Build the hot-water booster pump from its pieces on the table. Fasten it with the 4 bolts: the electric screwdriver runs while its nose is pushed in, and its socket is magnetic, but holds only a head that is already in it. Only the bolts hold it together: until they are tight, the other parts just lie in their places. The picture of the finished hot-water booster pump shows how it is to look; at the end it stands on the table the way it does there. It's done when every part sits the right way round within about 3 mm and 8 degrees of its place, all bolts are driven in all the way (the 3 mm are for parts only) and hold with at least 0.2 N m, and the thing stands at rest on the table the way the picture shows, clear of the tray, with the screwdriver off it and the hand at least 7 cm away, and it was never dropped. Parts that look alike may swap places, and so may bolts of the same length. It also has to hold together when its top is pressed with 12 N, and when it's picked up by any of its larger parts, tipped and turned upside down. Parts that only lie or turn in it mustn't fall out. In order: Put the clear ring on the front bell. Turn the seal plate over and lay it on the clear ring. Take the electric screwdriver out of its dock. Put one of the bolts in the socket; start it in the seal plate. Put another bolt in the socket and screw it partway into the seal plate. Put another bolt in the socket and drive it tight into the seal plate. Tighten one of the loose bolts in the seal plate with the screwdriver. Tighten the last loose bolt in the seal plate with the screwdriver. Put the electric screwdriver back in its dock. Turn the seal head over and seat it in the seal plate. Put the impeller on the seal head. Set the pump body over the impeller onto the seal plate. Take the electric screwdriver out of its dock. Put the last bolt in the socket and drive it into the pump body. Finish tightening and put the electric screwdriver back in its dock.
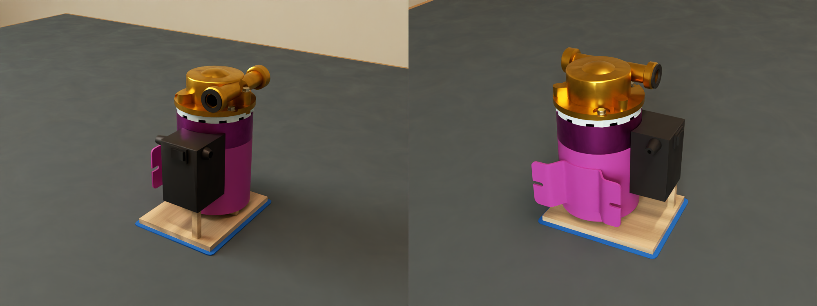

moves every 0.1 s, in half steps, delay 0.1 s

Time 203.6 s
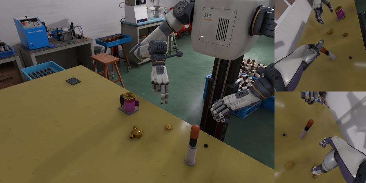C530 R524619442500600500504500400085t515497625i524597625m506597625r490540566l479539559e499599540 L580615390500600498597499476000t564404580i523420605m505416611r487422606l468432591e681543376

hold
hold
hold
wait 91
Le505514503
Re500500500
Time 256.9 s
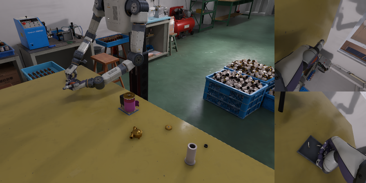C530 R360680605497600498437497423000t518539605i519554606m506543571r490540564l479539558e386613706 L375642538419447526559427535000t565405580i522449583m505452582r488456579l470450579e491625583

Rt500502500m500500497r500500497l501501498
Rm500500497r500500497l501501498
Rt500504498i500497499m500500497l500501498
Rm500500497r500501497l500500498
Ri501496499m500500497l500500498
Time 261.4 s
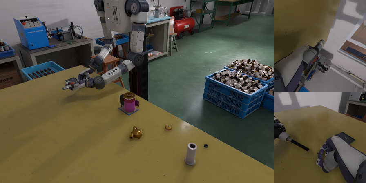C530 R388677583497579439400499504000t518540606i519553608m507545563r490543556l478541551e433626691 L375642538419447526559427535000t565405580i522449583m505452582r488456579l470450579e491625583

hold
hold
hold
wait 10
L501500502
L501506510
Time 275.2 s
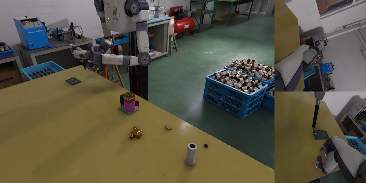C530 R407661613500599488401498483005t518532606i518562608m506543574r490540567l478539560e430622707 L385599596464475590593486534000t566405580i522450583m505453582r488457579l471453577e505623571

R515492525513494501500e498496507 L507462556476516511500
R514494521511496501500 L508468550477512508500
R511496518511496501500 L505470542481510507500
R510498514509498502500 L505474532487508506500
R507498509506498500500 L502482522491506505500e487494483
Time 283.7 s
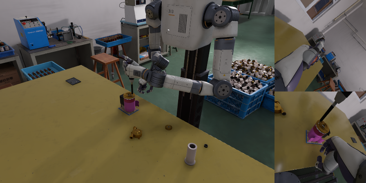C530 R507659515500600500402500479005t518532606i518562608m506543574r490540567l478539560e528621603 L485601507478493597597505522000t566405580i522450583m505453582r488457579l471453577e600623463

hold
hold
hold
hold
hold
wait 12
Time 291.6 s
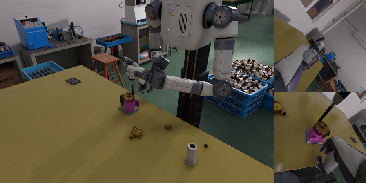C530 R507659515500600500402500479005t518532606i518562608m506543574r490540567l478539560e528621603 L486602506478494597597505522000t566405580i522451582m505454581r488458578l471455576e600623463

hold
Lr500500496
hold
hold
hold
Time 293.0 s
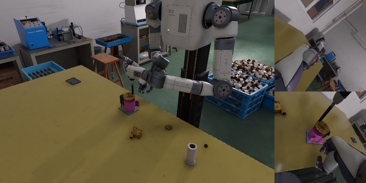C530 R507659515500600500402500479005t518532606i518562608m506543574r490540567l478539560e528621603 L485602506478493597597505522000t566405580i522451582m505454581r488458577l471455576e600623464

hold
hold
L498500501
L497502503
L493502504
hold
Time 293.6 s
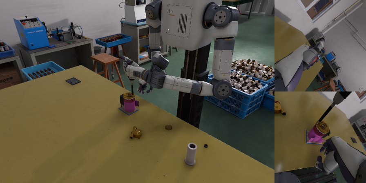C530 R507659515500600500402500479005t518532606i518562608m506543574r490540567l478539560e528621603 L485602507478493597597505522000t566405580i522451582m505454581r488458577l471455576e599623464

L496502501
L501502502r500500496
hold
hold
L498500501
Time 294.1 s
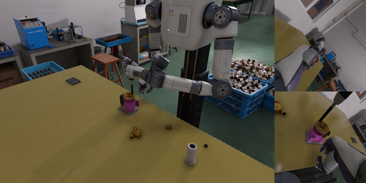C530 R507659515500600500402500479005t518532606i518562608m506543574r490540567l478539560e528621603 L485602507478494597597505522000t566405580i522451582m505454581r488459577l471455576e599623464

hold
L499500498
Lm500500496
L502500499
hold
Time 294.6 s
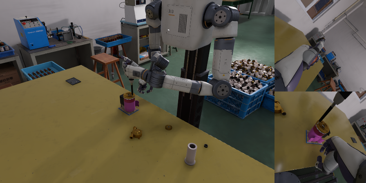C530 R507659515500600500402500479005t518532606i518562608m506543574r490540567l478539560e528621603 L484602507478494597597504522000t566405580i522451582m505454581r488459577l471455576e599623464

hold
hold
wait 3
Le499506519
hold
hold
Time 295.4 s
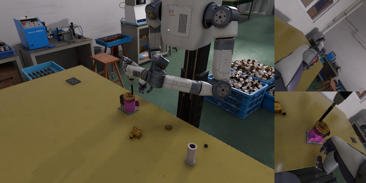C530 R507659515500600500402500479005t518532606i518562608m506543574r490540567l478539560e528621603 L485602507478494597597505522000t566405580i522451582m505454581r488459577l471455576e599624466

hold
hold
hold
hold
hold
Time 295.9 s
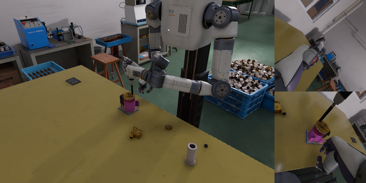C530 R507659515500600500402500479005t518532606i518562608m506543574r490540567l478539560e528621603 L485602507478494597597505522000t566405580i522451582m505454581r488459577l471455576e599624466

hold
hold
hold
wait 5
L499498502
L497500503
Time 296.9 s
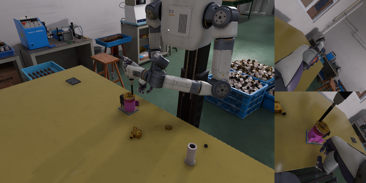C530 R507659515500600500402500479005t518532606i518562608m506543574r490540567l478539560e528621603 L485602507478494597597505522000t566405580i522451582m505454581r488459577l471455576e599624466

hold
L498498501
L501498502
hold
L501502502
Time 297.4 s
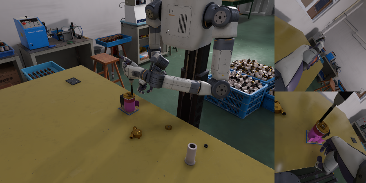C530 R507659515500600500402500479005t518532606i518562608m506543574r490540567l478539560e528621603 L484602507478493597597504522000t566405580i522451582m505454581r488459577l471455576e599624466

hold
L500502500
L500502500r500500496
hold
L500502500
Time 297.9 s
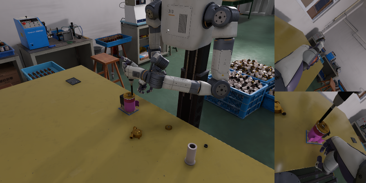C530 R507659515500600500402500479005t518532606i518562608m506543574r490540567l478539560e528621603 L484603507478494597597504522000t566405580i522451582m505454581r488459577l471455576e599624467

hold
hold
hold
L501500502
hold
hold
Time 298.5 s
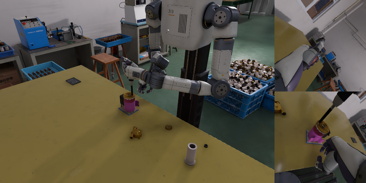C530 R507659515500600500402500479005t518532606i518562608m506543574r490540567l478539560e528621603 L484603507478493597597504522000t566405580i522451582m505454581r489459577l471455576e599624467

L500500500e498502509
L502500499
L502502499e502498493
L501502498
L501504498
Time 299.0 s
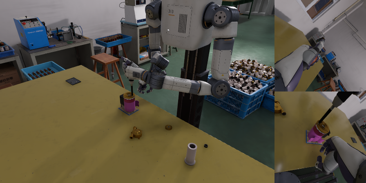C530 R507659515500600500402500479005t518532606i518562608m506543574r490540567l478539560e528621603 L484604507478494597597505522000t566405580i522451582m505454581r489459577l471455576e599624467

L502504499e502498491
L500504500e500496485
L500504500
hold
L500502500
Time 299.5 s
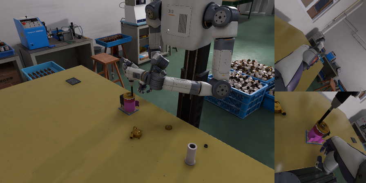C530 R507659515500600500402500479005t518532606i518562608m506543574r490540567l478539560e528621603 L484605507478493597597505522000t566405580i522451582m505454581r489459577l471455576e599624465

L500498500
hold
hold
hold
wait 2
L500500500
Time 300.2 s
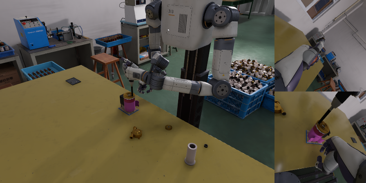C530 R507659515500600500402500479005t518532606i518562608m506543574r490540567l478539560e528621603 L484605507478493597597505522000t566405580i522451582m505454581r489459577l471455576e599624465

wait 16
L500500500
L500502500
L501502498
hold
hold
L501500498
hold
L503500497
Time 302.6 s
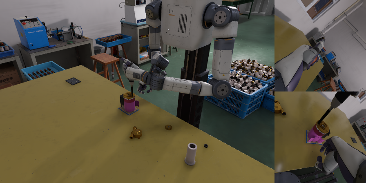C530 R507659515500600500402500479005t518532606i518562608m506543574r490540567l478539560e528621603 L485605507478493597597505522000t566405580i522451582m505454581r489459577l471455576e600624465

hold
L503500495
hold
L501502496
L501502498
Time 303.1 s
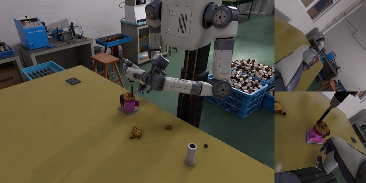C530 R507659515500600500402500479005t518532606i518562608m506543574r490540567l478539560e528621603 L485605506478493597597505522000t566405580i522451582m505454581r489459577l471455576e600624465

L501502498
L503502497
hold
L501500496
L501500496
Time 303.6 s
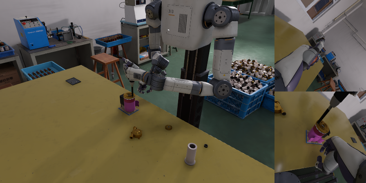C530 R507659515500600500402500479005t518532606i518562608m506543574r490540567l478539560e528621603 L485605506478493597597505522000t566405580i522451582m505454581r489459577l471455576e600624465

hold
hold
hold
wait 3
Le498506521
hold
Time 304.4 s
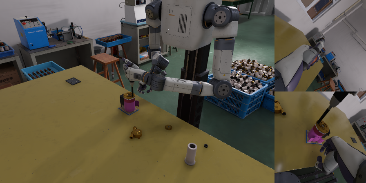C530 R507659515500600500402500479005t518532606i518562608m506543574r490540567l478539560e528621603 L485605506479493597597505522000t566405580i522451582m505454581r489459577l471455576e601624465

hold
hold
hold
hold
hold
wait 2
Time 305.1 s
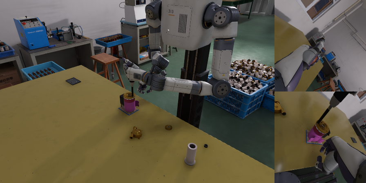C530 R507659515500600500402500479005t518532606i518562608m506543574r490540567l478539560e528621603 L485605506478493597597505522000t566405580i522451582m505454581r489459577l471455576e600625469

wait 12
L500502500
hold
L501500502
hold
L498500501
L498500501
L499500502
hold
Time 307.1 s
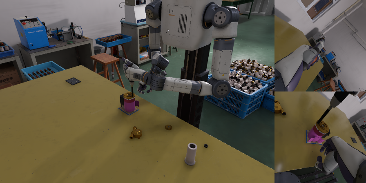C530 R507659515500600500402500479005t518532606i518562608m506543574r490540567l478539560e528621603 L485605506478493597597505522000t566405580i522451582m505454581r489459577l471455576e600625469

L501500502
L499500502
hold
L499500502
hold
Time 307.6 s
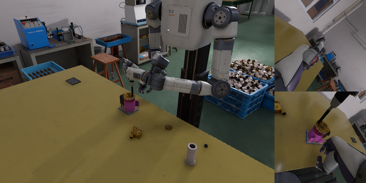C530 R507659515500600500402500479005t518532606i518562608m506543574r490540567l478539560e528621603 L485605507478493597597505522000t566405580i522451582m505454581r489459577l471455576e600625469

L501500502
hold
hold
L500502500
hold
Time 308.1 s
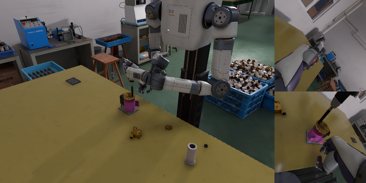C530 R507659515500600500402500479005t518532606i518562608m506543574r490540567l478539560e528621603 L485605507478494597597505522000t566405580i522451582m505454581r489459577l471455576e600625469

hold
hold
Le499502511
hold
hold
hold
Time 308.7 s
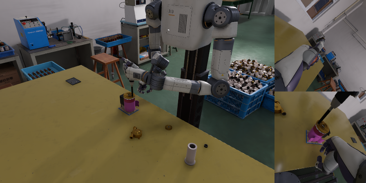C530 R507659515500600500402500479005t518532606i518562608m506543574r490540567l478539560e528621603 L485605507479494597597505522000t566405580i522451582m505454581r489459577l471455576e600625470

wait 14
L501500498
L503498495
hold
L503500497
hold
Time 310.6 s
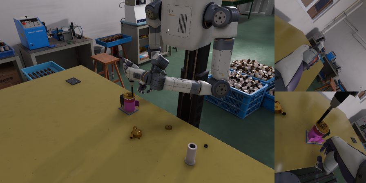C530 R507659515500600500402500479005t518532606i518562608m506543574r490540567l478539560e528621603 L485605507478493597597505522000t566405580i522451582m505454581r489459577l471455576e600625470

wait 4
L501502498
L501504498
L501506498
hold
L499506498
L499508498
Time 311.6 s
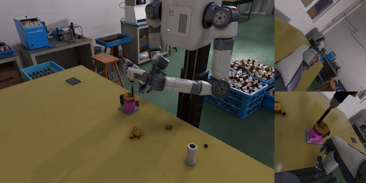C530 R507659515500600500402500479005t518532606i518562608m506543574r490540567l478539560e528621603 L486605506479493597597505522000t566405580i522451582m505454581r489459577l471455576e600625470

hold
hold
hold
hold
hold
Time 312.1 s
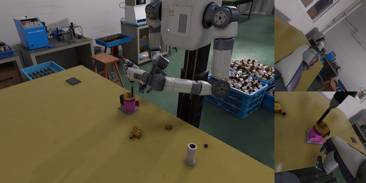C530 R507659515500600500402500479005t518532606i518562608m506543574r490540567l478539560e528621603 L486605506479494597597505522000t566406580i522451582m505454581r489459577l471455576e600625470

L499508498
hold
L501506498
hold
L501506498
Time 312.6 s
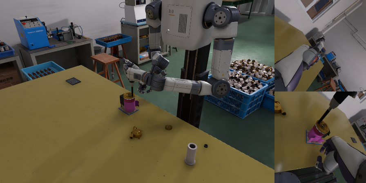C530 R507659515500600500402500479005t518532606i518562608m506543574r490540567l478539560e528621603 L486606506479494597597505522000t566406580i522451582m505454581r489459577l471455576e600625470

L499508498
hold
hold
hold
hold
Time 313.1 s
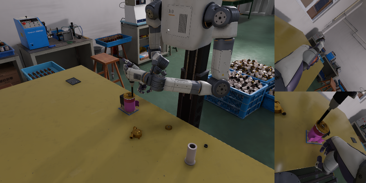C530 R507659515500600500402500479005t518532606i518562608m506543574r490540567l478539560e528621603 L486606507479494597597505522000t566406580i522451582m505454581r489459577l471455576e600625471

hold
hold
hold
hold
L501506498
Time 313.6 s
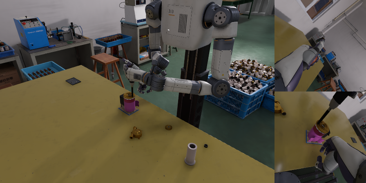C530 R507659515500600500402500479005t518532606i518562608m506543574r490540567l478539560e528621603 L486606506478494597597505522000t566406580i522451582m505454581r489459577l471455576e600625471

Le501502510
L501504498
L499498498e502498493
L501492498
L501488498e501496481
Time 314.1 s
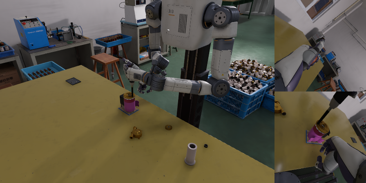C530 R507659515500600500402500479005t518532606i518562608m506543574r490540567l478539560e528621603 L486606506478494597597505522000t566406580i522451582m505454581r489459577l471455576e600625471

L502482499i500501496
L500478500
L500480500
L500480500r500500496
L502480499m500500496
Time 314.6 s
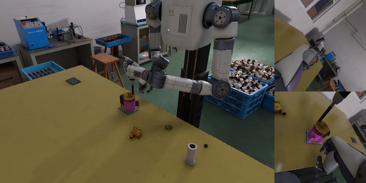C530 R507659515500600500402500479005t518532606i518562608m506543574r490540567l478539560e528621603 L486601506478493597597505522000t566405580i522452582m505454581r489459577l471455576e600624468

L502480499
L499482498
L498486499
L498492501
L500496500
